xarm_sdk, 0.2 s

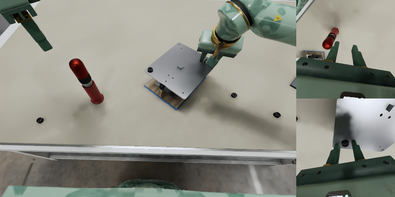R 584 -206 91, 33 -9 -94, 25 97 0, 33. L 482 265 237, 0 0 -100, 76 65 0, 36. Base. Camera 201 2 450, 51 1 -86, 3 -100 0
right.set_servo_cartesian([584.4, -206.2, 91.2, -179.8, 20.2, 165.7])
right.set_gripper_position(254)
left.set_servo_cartesian([481.8, 264.6, 236.5, 179.9, 0.2, 130.6])
left.set_gripper_position(276)
base.move(0.0, 0.0, 0.0)

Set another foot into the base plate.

right.set_servo_cartesian([584.7, -206.0, 91.0, -179.8, 20.2, 165.6])
right.set_gripper_position(230)
left.set_servo_cartesian([481.9, 264.6, 236.4, 179.9, 0.2, 130.6])
base.move(-0.1, 0.0, 0.0)
